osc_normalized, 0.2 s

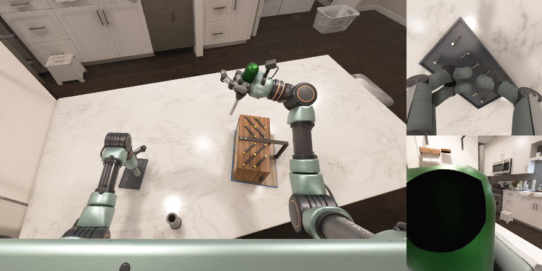R 571 -56 450, 28 95 14, 96 -29 2, 0, tips 0 5 137, 12 -31 60, -12 -32 62. L 444 311 22, -3 6 -100, -76 -65 -2, 5, tips 0 12 129, 12 -11 130, -12 -10 131. Base. Head 0 56. Camera 125 0 785, 56 0 -83, 0 -100 0

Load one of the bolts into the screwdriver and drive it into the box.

[0.000, 0.000, 0.000, 0.000, 0.000, 0.000, 1.00, 0.000, 0.000, 0.000, 0.000, 0.019, 0.000, 0.000, 0.000, 0.000, 0.000, -0.006, -0.007, 0.000, 0.000, 0.000, 0.92, 0.000, 0.000, 0.000, 0.000, 0.000, 0.000, 0.000, 0.000, 0.000, 0.000, 0.000, 0.000, 0.000, 0.000]
